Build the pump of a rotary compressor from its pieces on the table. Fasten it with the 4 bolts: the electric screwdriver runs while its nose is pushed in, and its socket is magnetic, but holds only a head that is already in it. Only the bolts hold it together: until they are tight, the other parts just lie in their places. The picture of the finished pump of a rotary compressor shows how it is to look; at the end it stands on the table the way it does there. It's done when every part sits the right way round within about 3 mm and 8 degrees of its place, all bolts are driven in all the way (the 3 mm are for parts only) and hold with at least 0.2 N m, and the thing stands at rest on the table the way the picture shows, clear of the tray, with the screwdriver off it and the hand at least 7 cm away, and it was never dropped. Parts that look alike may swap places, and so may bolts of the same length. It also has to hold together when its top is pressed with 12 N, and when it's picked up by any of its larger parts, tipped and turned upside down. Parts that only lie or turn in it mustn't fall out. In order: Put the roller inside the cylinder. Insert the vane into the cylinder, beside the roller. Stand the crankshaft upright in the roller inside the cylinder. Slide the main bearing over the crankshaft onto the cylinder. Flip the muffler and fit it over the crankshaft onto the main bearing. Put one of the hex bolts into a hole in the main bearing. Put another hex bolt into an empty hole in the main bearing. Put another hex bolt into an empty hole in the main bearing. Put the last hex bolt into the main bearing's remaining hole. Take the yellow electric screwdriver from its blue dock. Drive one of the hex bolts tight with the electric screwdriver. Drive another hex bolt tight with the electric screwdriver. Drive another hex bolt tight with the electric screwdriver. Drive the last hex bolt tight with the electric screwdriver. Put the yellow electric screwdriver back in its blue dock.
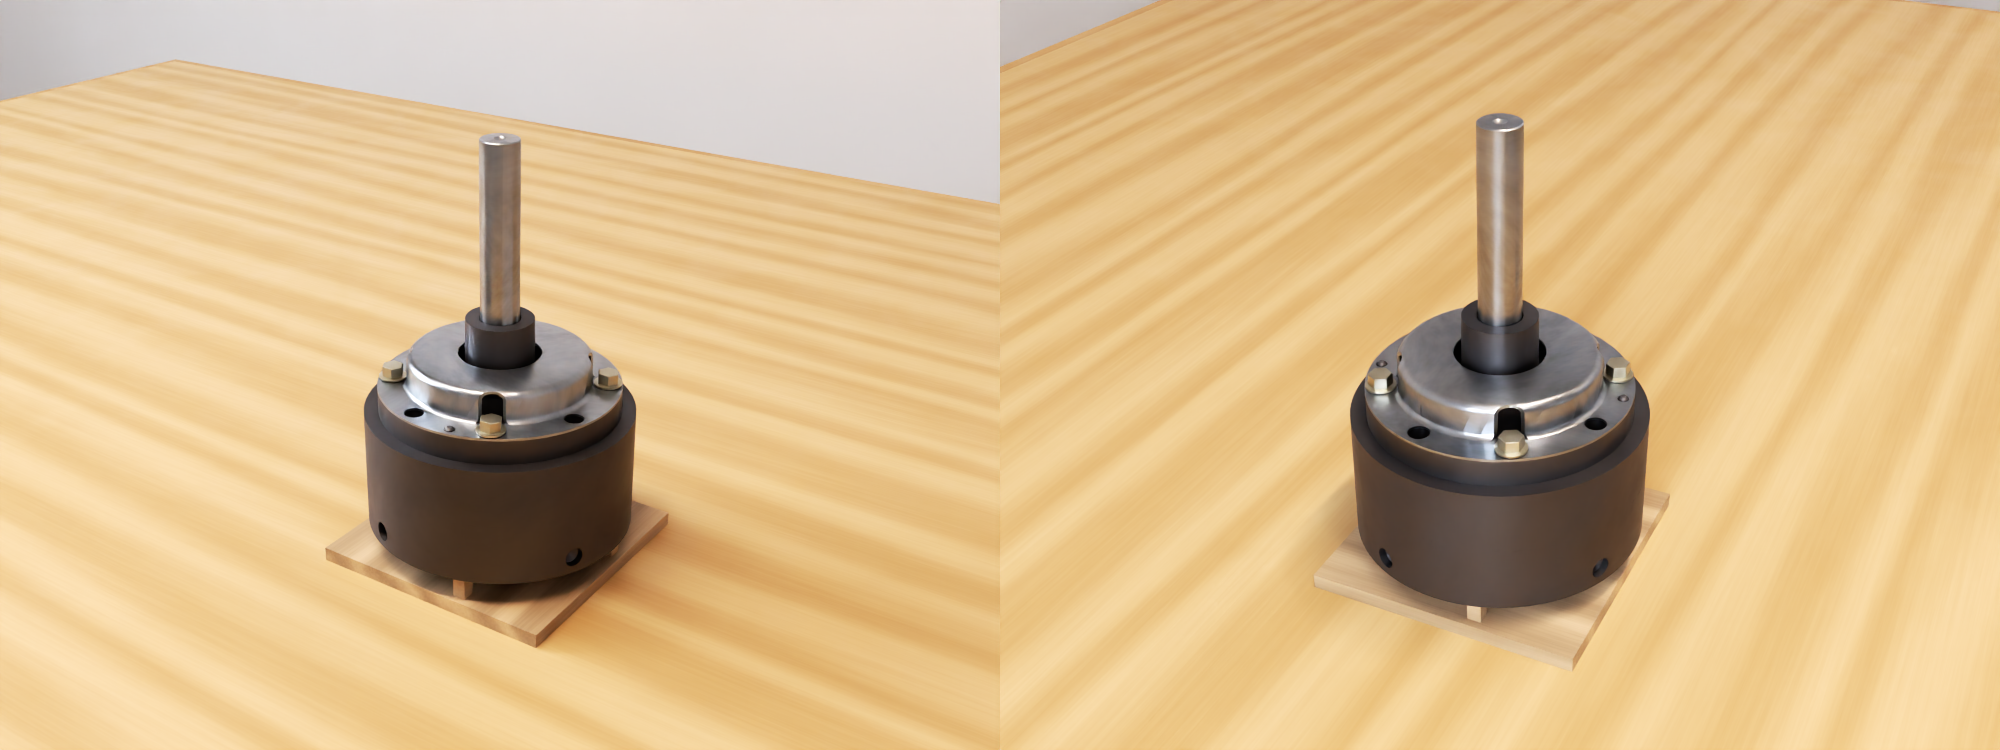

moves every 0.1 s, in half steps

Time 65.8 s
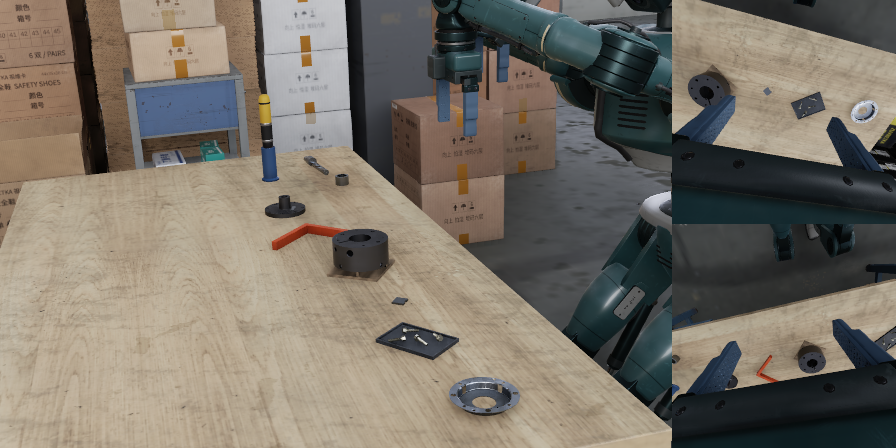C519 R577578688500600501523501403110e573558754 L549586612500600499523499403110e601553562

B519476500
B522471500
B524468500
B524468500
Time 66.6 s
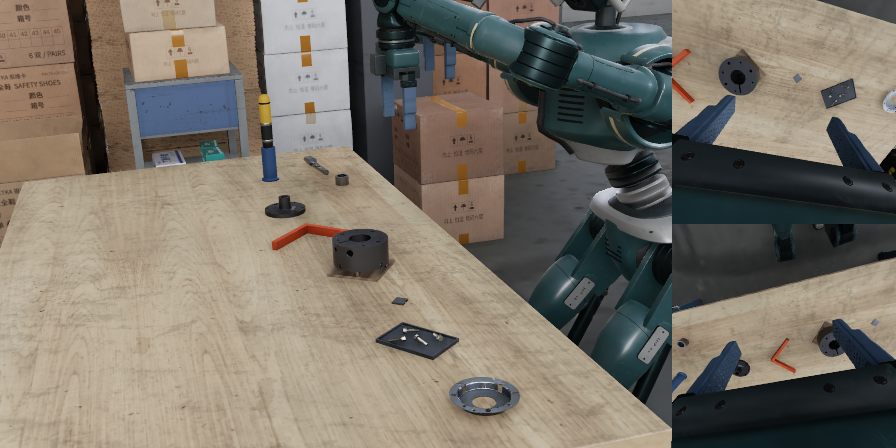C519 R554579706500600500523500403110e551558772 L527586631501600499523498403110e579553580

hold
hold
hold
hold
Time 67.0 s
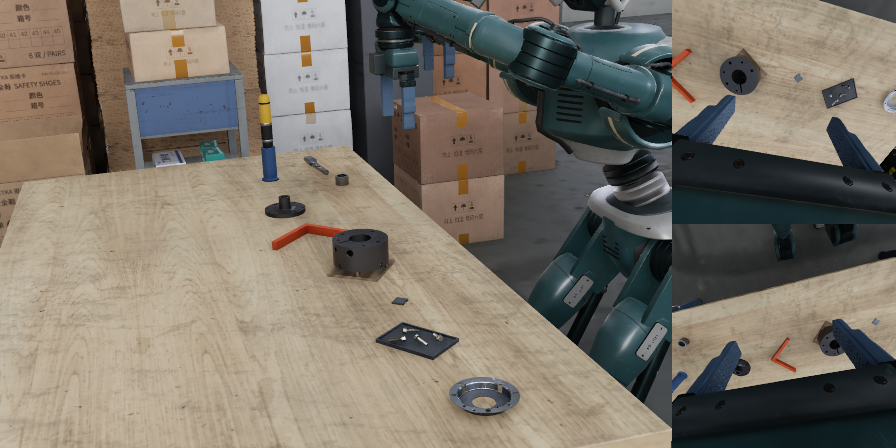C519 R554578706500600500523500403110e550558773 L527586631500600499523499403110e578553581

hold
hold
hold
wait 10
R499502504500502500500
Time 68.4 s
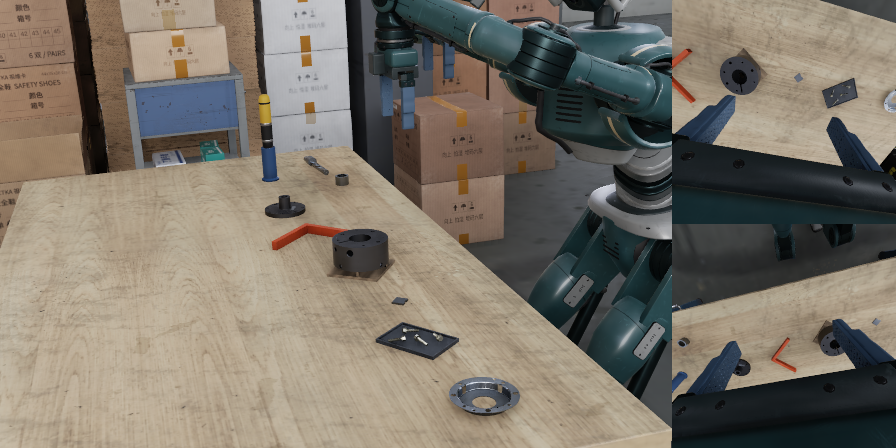C519 R554578706500600500523500403110e550558773 L527586631500600499523499403110e578553581

R494508511500504500500e510500516
R489516525500510500495e524502533
R479528541500518500500e537504551
R470538555500524500492e551508562
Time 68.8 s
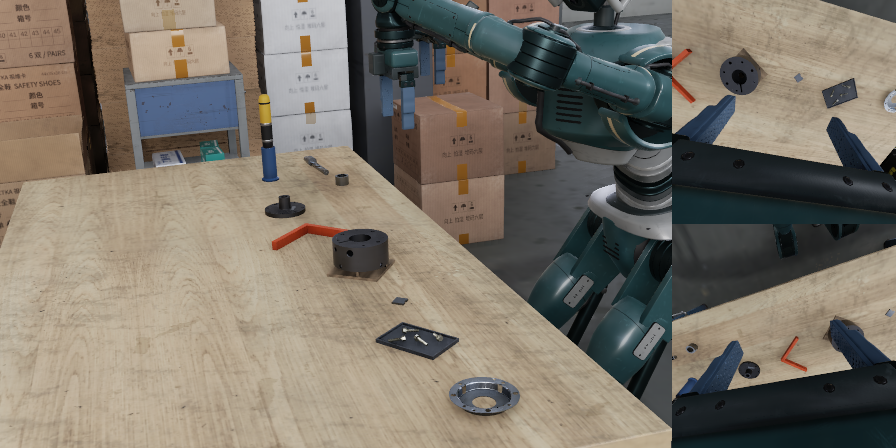C519 R551583713500600501513500401102e555559779 L527586631500600499523499403110e578553581

R466544568500528500500e556516568
R463550576500532500496
R461556575500532500500
R460562576500532500495
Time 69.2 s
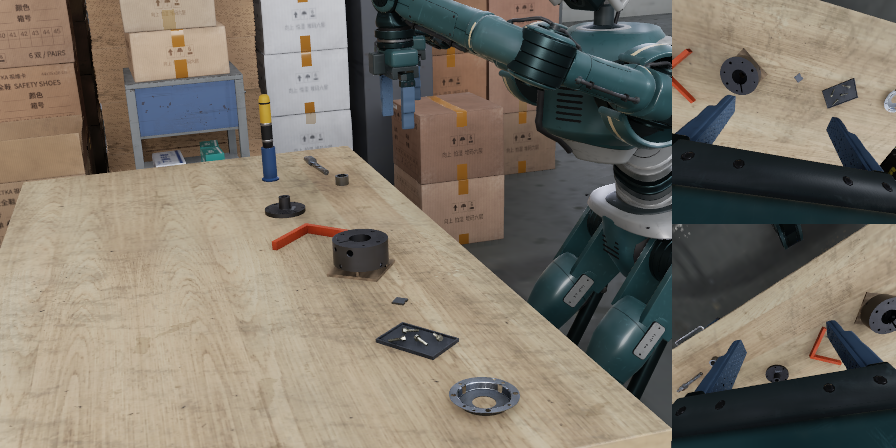C519 R542594729500600500490500400093e566565793 L527586631500600499523499403110e578553581

R460558576501532501500
R460554579501532501496
R459552578501532501500
R460554576500534500496
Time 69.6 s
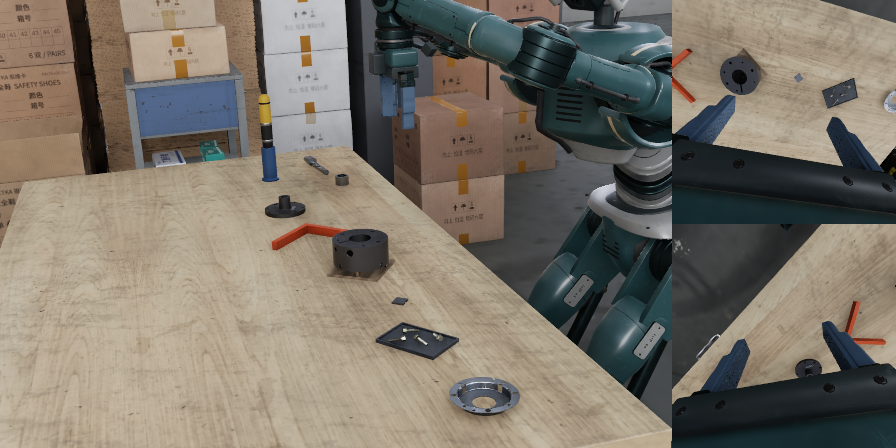C519 R534606745500600500467500406084e576573801 L527586631500600499523499403110e578553581

R464552575500532500500
R467550575501532501495
R466550573501532501500
R463550573500532500496
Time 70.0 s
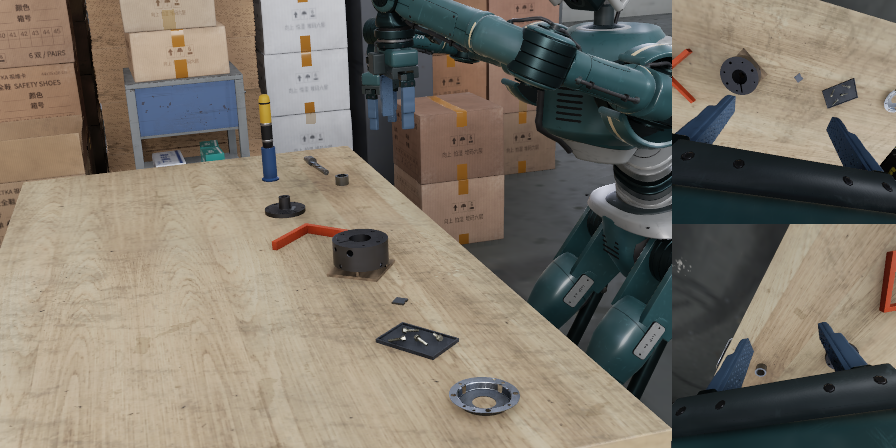C519 R526618761501600500445501417075e584577805 L527586631500600499523499403110e578553581

R461554575500532500500
R461554575501532501495
R460550576501532501500
R460550576501532501496
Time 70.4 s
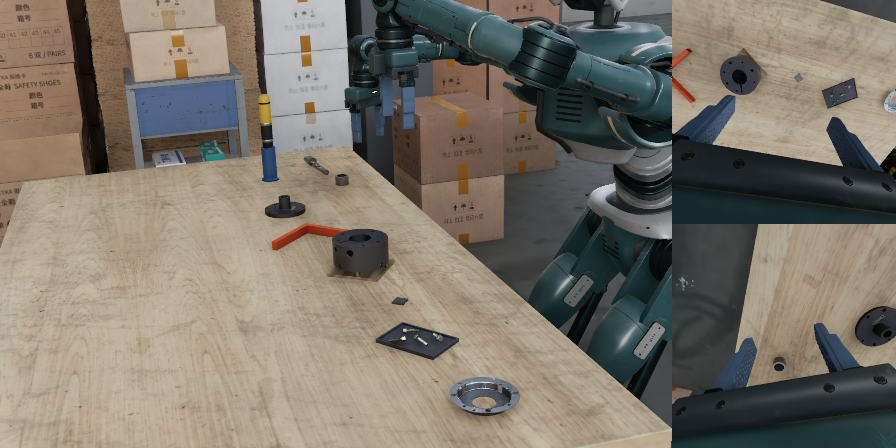C519 R518629778501600500427501432066e587579806 L527586631500600499523499403110e578553581

R460552576501532501500
R460554576501532501495
R461556575500532500500
R461556575499532501496
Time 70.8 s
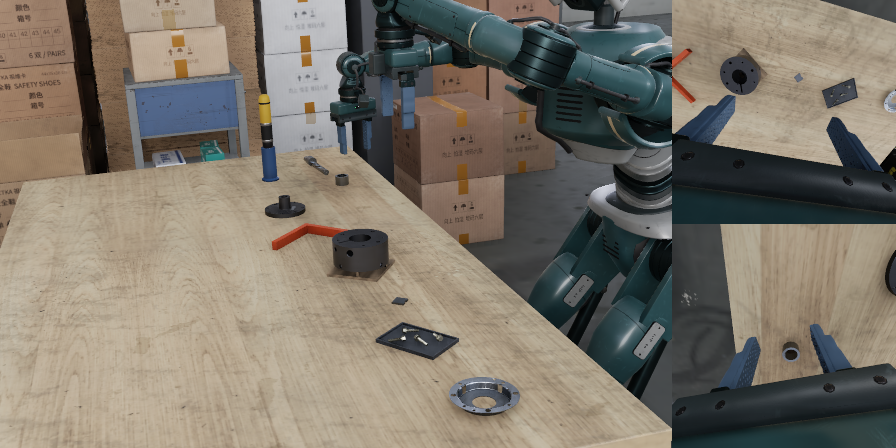C519 R509641794501600500412501452057e584580805 L527586631500600499523499403110e578553581

R460552576500532503500e466500486
R460546573501530501495
R464540563501528501500
R471534551501522501500
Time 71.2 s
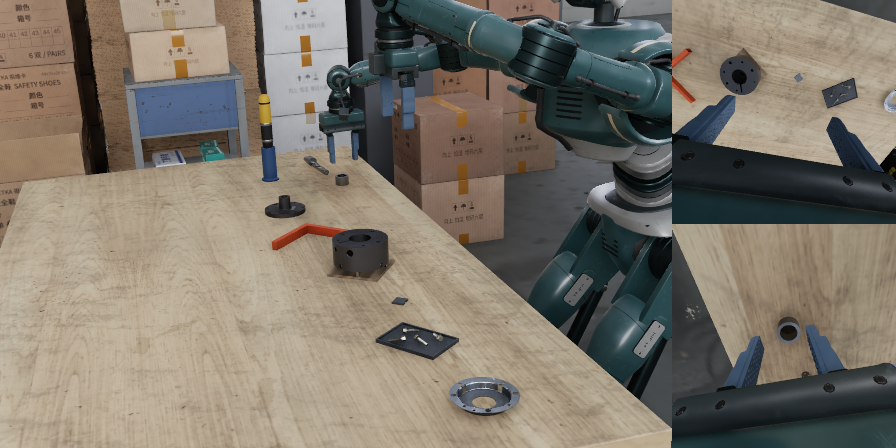C519 R502651810501600500404501472052e576581801 L526586631500600499523499403110e578552581

R480524534501514501500
R489514517500508500500
hold
hold
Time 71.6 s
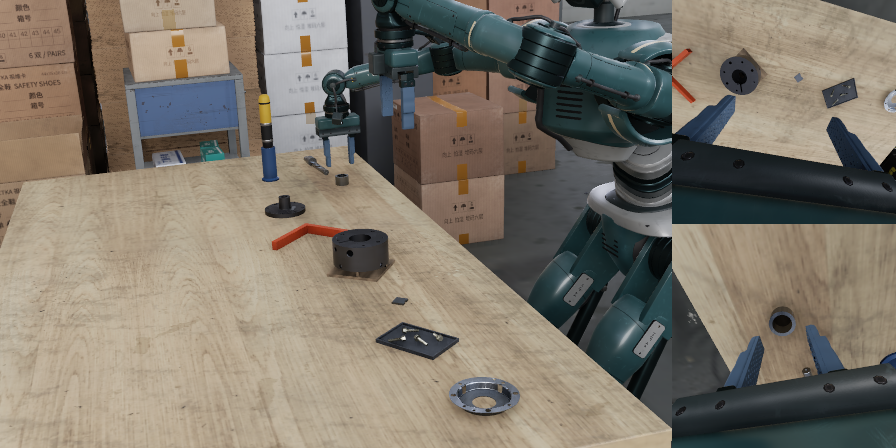C519 R500653813501600500403501477052e572583799 L526586631500600499523499403110e578552581

hold
hold
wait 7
R501504499
R503508497500500500497
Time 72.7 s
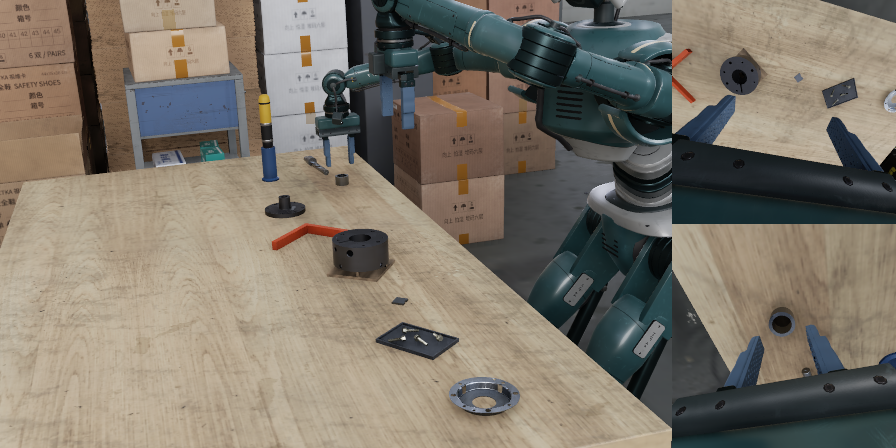C519 R500653813501600500403501477052e572583799 L527586631500600499523499403110e578552581

R504516499500500500507
R504522499500500500496
R501528499
R499530499
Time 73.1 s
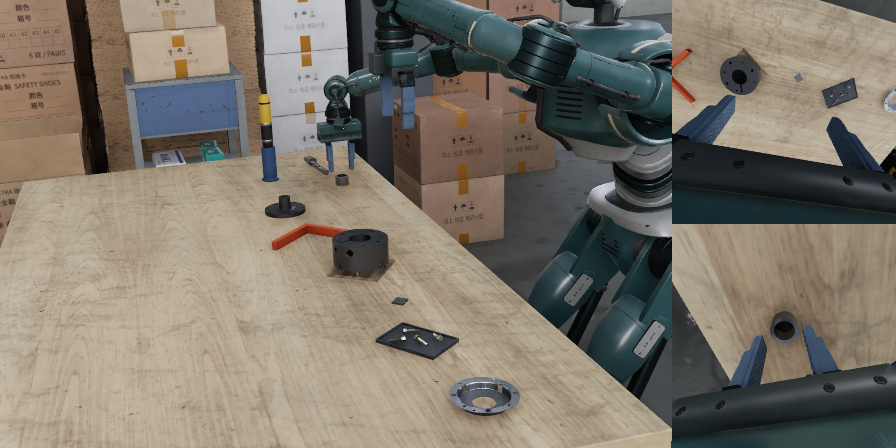C519 R501658812501600500403501477045e572584799 L527586631500600499523499403110e578552581

R500526500
R500518500
hold
hold
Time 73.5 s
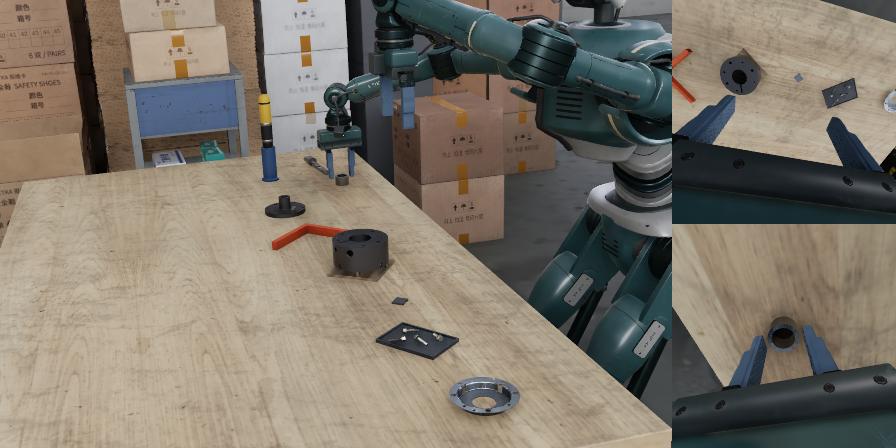C519 R500662812501600500403501477045e571585798 L527586631500600499523499403110e578552581

hold
R500500500499500501475
hold
hold
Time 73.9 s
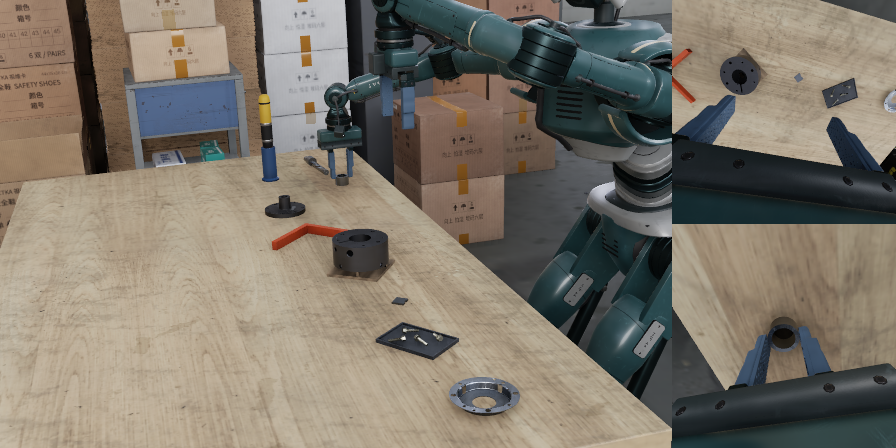C519 R500662812500600500403500477036e571585798 L527586631500600499523499403110e578552581

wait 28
R500498500 L501502499
R501496499 L506506492
R501488499 L514514480e518494476
R501480499 L531524466
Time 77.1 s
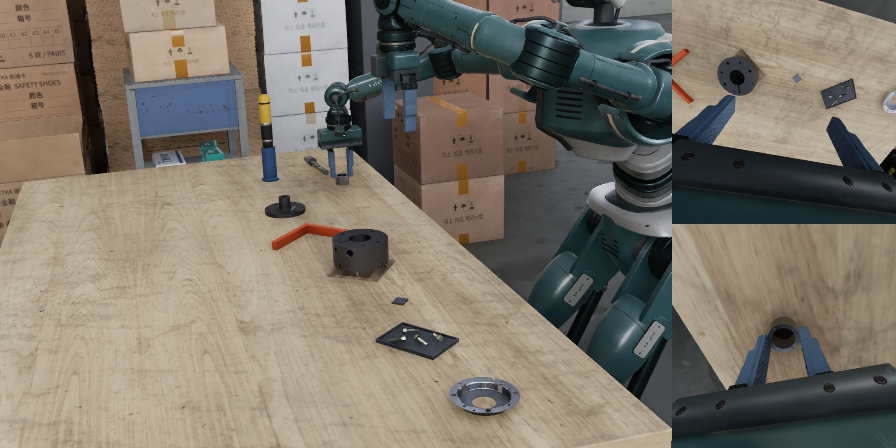C519 R501661812500600500403500477036e571585798 L528588629501600499523499403110e580552578

R503472497 L545532452e544508442
R503470489 L551544438
R502472473 L557550430
R502476451 L561554428
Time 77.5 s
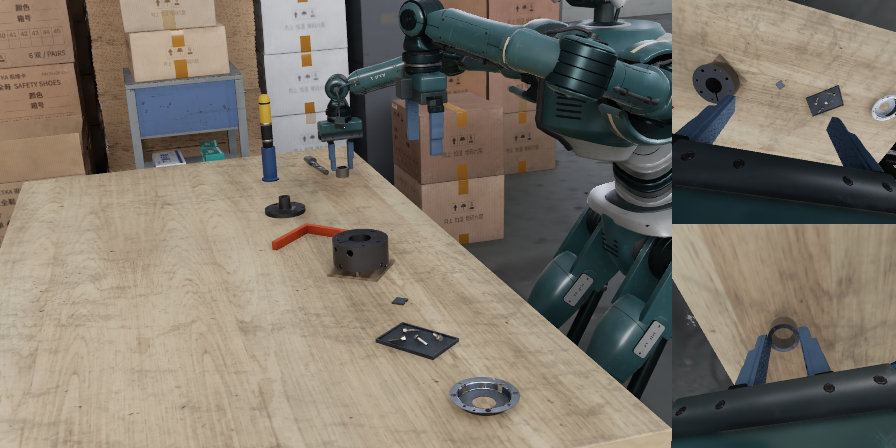C519 R501655809500600500403500477036e574583800 L539597617500600499523499403110e591557564

R502480431 L563554427
R502486411 L561552428
R503490398 L560552430e582530449
R506488395 L560550430
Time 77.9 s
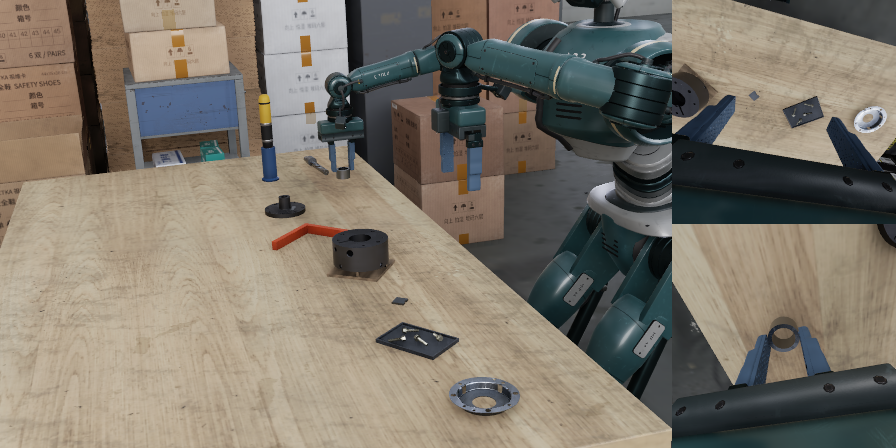C519 R502652791500600500403500477036e575582800 L552608601500600499523499403110e608564552

R506484398 L558548434
R505486400 L553546439
R505488400 L541538448
R505490402 L530524465
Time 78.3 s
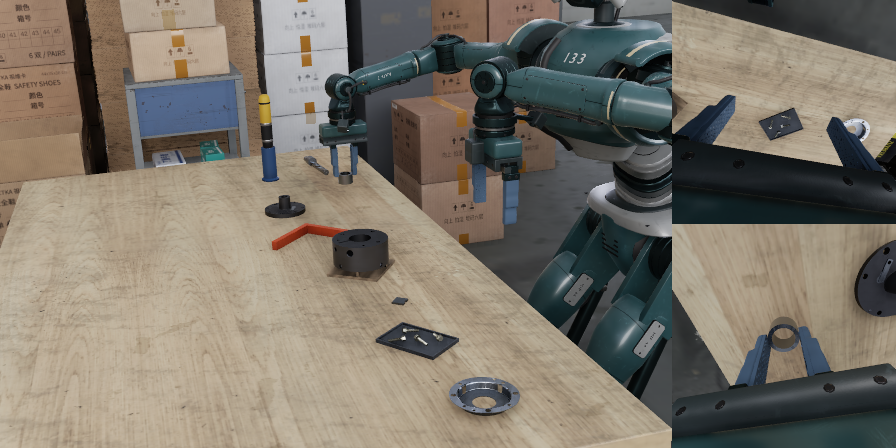C519 R503649770500600500403500477036e571582798 L563618588500600499523499403110e625571545

R503488401e465494476 L518514479
R503486398 Le513502499
R503486395e456496467
R505490394
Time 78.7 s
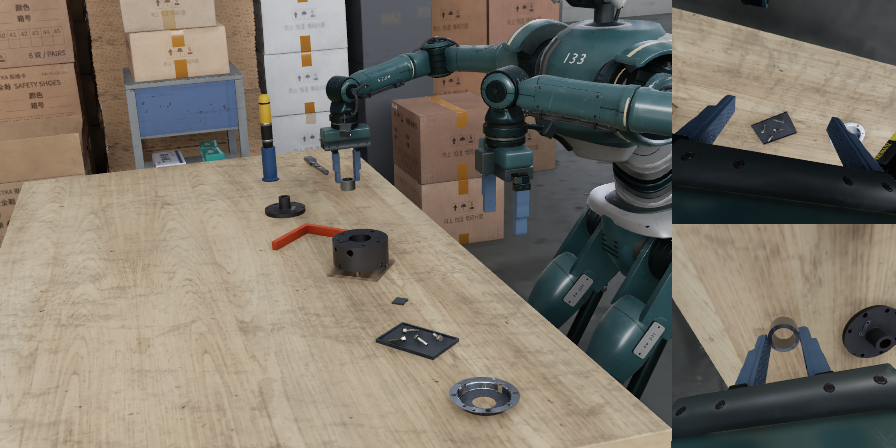C519 R504647748500600500403501477036e564583793 L565620585500600499523499403110e629572545

R503488395
R507494400
R505490400
R506488401
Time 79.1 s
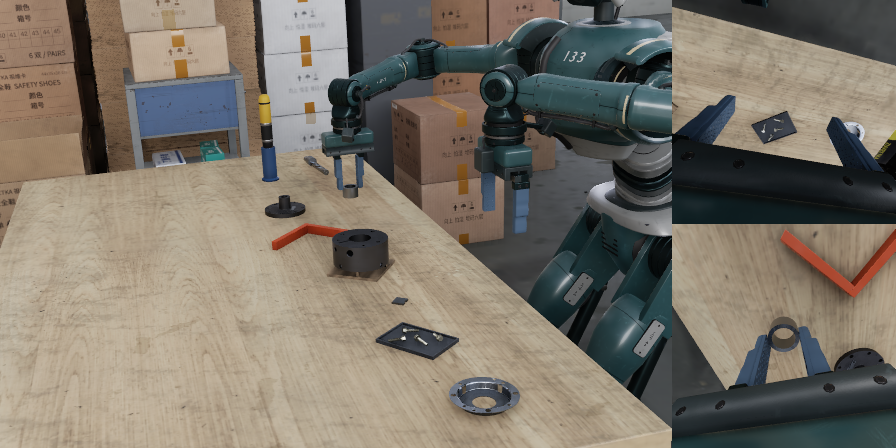C519 R505644726500600500403500477036e553582783 L565619585500600499523499403110e628571545

R505488402e456494442
R503488401 Le500508500
R503488398e456496428
R507488400 Le500508500
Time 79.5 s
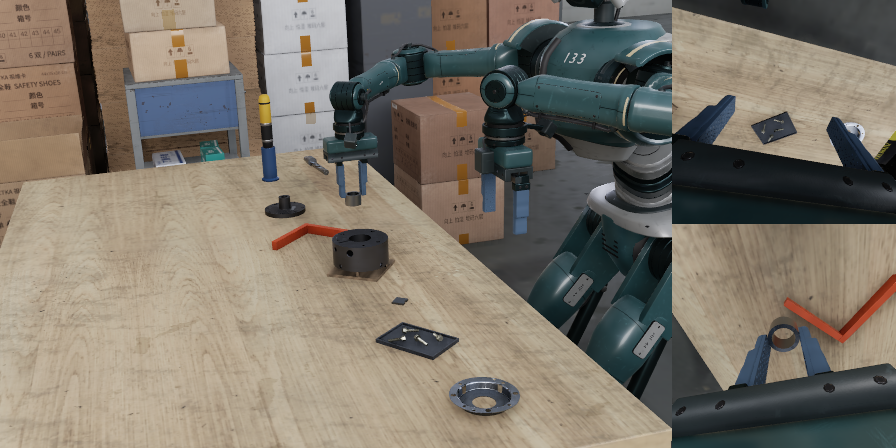C519 R506642704501600500403501477036e544583769 L565620585501600499523499403110e628572545

R506482401e465488425 L500498500
R506490401
R502486400
R505492400
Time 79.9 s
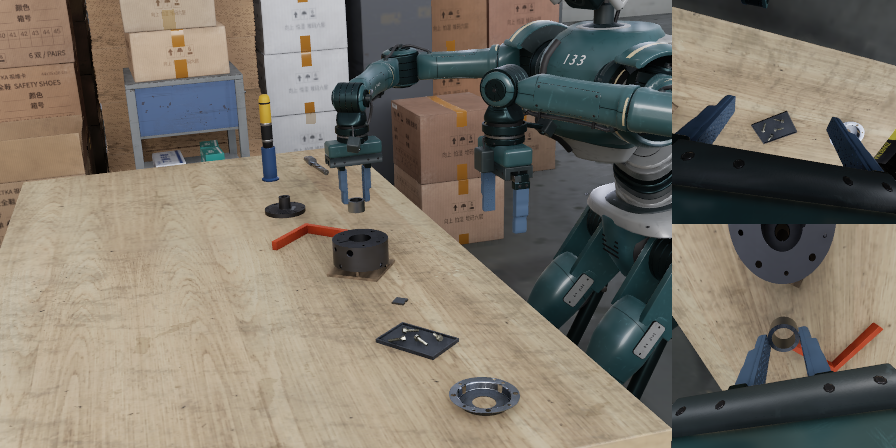C519 R507639685500600500403500477036e537581752 L565619585500600499523499403110e628572545

R505494402
R505498408
R505504422
R503514443
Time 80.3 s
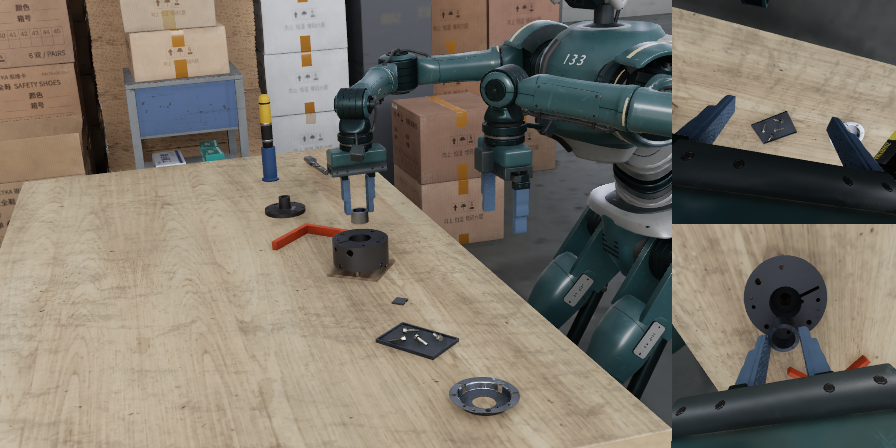C519 R508639663500600500403500477036e535581734 L565620585500600499523499403110e628572545

R502518465
R501518482
R500514494
hold
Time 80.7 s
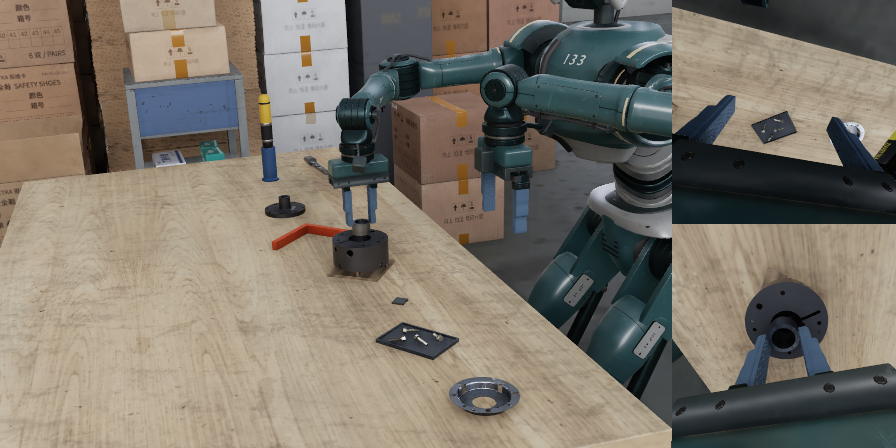C519 R509643658500600500403500477036e535583729 L565620585500600499523499403110e628572545

hold
hold
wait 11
R499502499
R499506499
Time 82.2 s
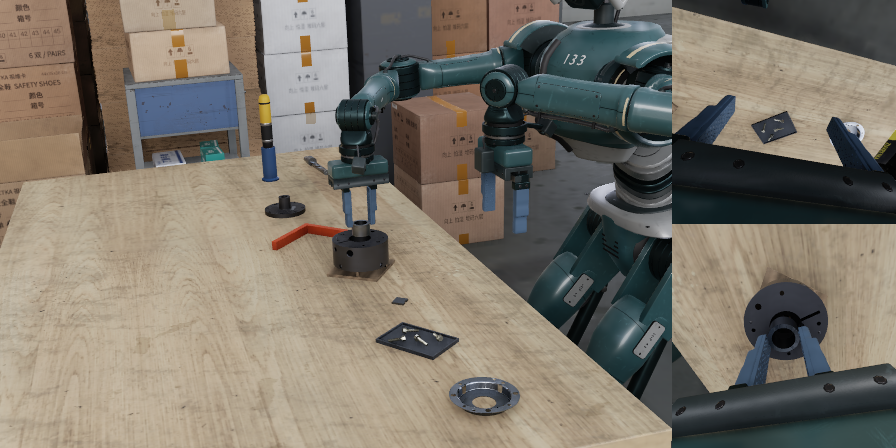C519 R508643658500600500403500477036e535583729 L565620585500600499523499403110e628572545

R499510501
R499512501
R499512501
R500512500
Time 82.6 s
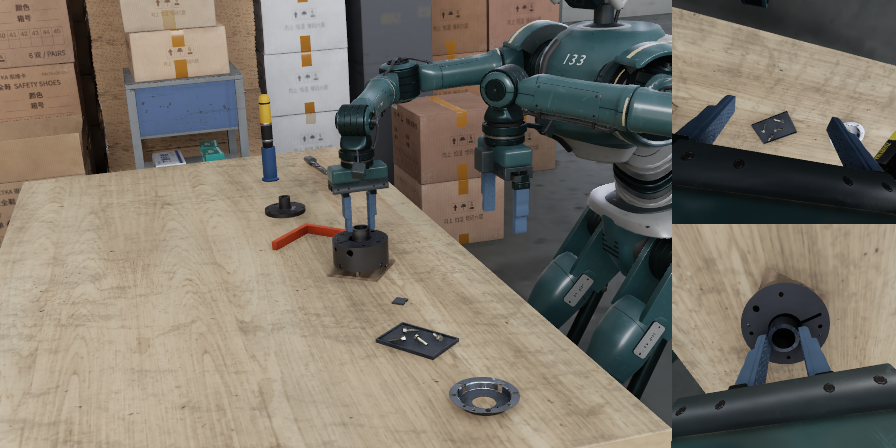C519 R508646659500600500403500477036e535585729 L565620585500600499523499403110e628572545

R500512500
R500510500
R500510500
R500510500
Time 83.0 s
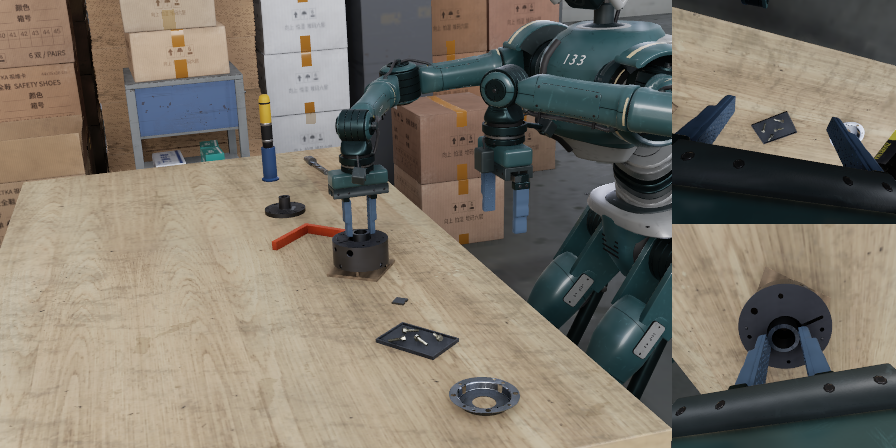C519 R508648659500600500403500477036e535586729 L565620585500600499523499403110e628572545

R500510500
R501506499
R503502500
R504500501
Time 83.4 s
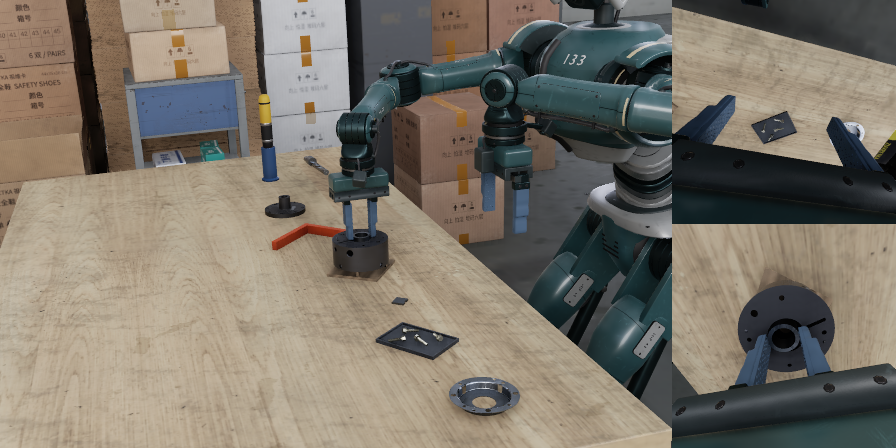C519 R508649658500600500403500477036e535587728 L565620585500600499523499403110e628572545

R503500503
R503500503
hold
hold
R500500500
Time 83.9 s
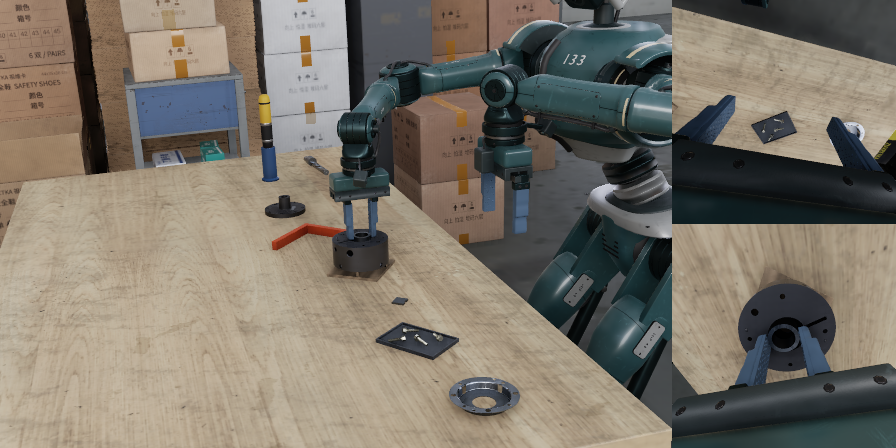C519 R509649659500600500403500477036e535587729 L565620585500600499523499403110e628572545

hold
hold
hold
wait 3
R501498499500500500515
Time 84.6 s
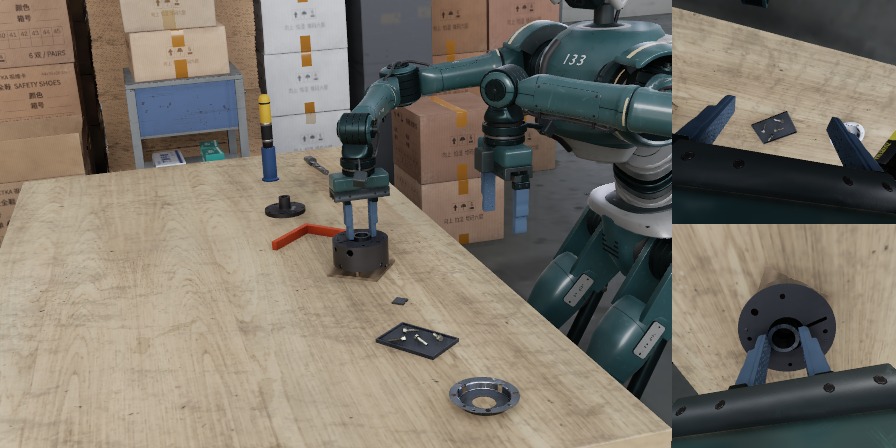C519 R509649659500600500403500477036e535587729 L565620585500600499523499403110e628572545

R501498499500500500511
R500500500
hold
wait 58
R500498500 L499502499500494500500
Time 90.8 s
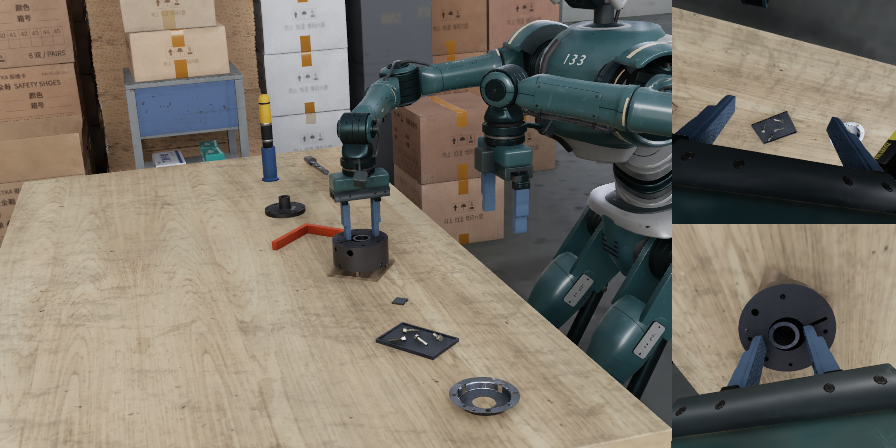C519 R509649659500600500403500477047e535587729 L565620585500600499523499403110e628572545

R500494500 L497504497500486500495
R499486501 L494508494500470500500
R500478503 L493512493500456500495
R503472511 L492516491500442500500
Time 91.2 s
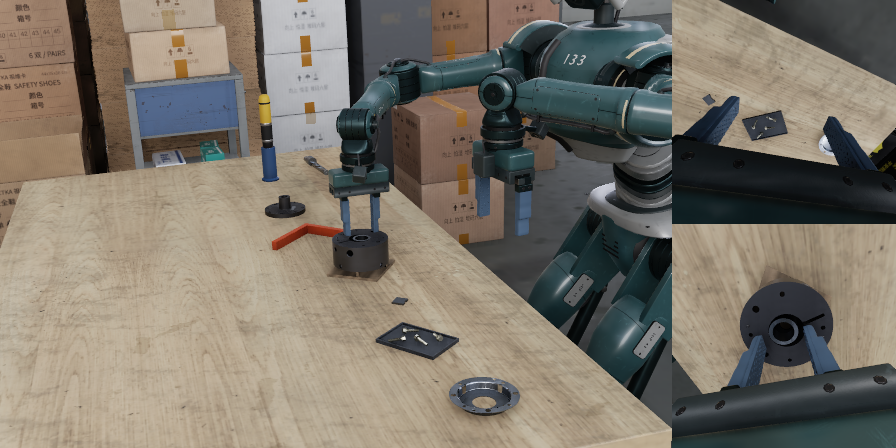C519 R509647659500600500403500477047e535585729 L564621584501600499543499410101e628573545

R507468521 L489518489500434500495
R513466541 L486520489500430500500
R518468561 L486518489500428500495
R524466581 L486518489500428500500
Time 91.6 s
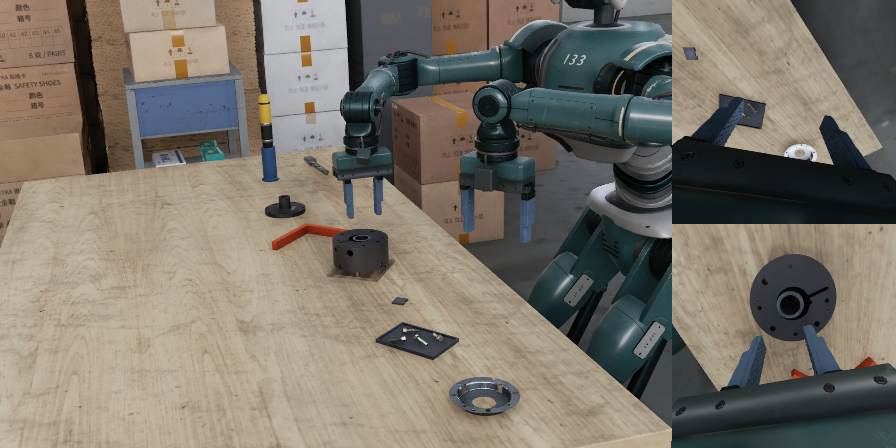C519 R511640667500600500403500477047e535582739 L561625582501600500582499442091e627574545

R526466592 L487520487500428500496e497498500
R528468596 L489520489499428501500
R526468598501500499500 L489520489499430501495
R529470598 L489520489500430500500
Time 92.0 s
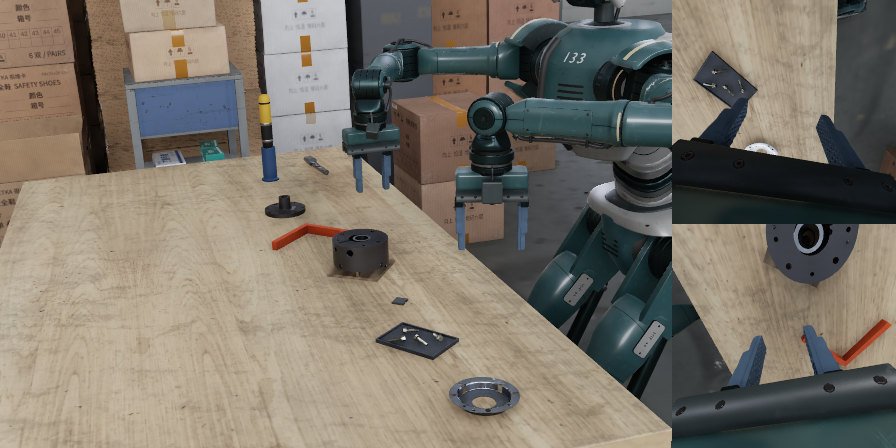C519 R517632688499600500403499477047e540578760 L559630579501600500600499492082e626574545

R532470598 L486518486500428500496
R531468596 L487518487500428500500
R526466598 L489520489500428500495
R528466596 L487520487500428500500e493498501
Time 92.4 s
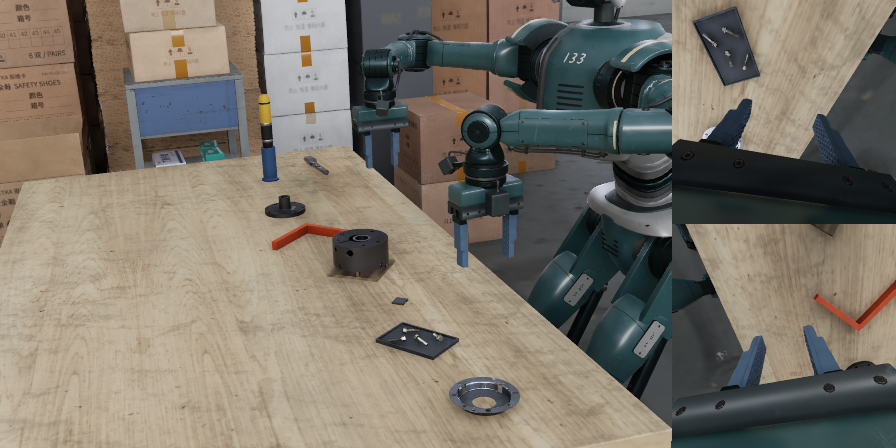C519 R523625708500600500403500477047e550576779 L556634576501600501590498544073e625576545

R532470595 L486520489500428500495
R531474588 L487520490499430501500
R527478578 L489520489499430501496
R518486555 L487518487500430500500
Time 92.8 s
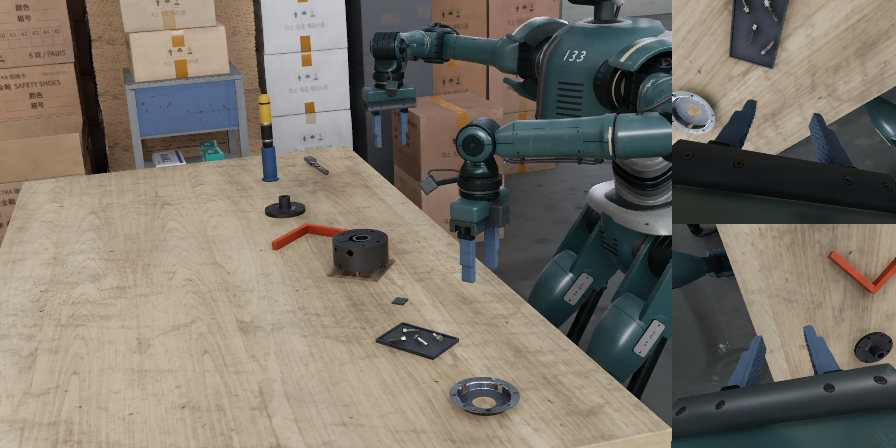C519 R529620727500600500403500477047e564575793 L553638574501600501555499583064e623576545

R513494535 L487518487500428500495
R506498517 L487520487500428500500
L487520487500428500495e492500503
Re497504497 L486518489499428501500
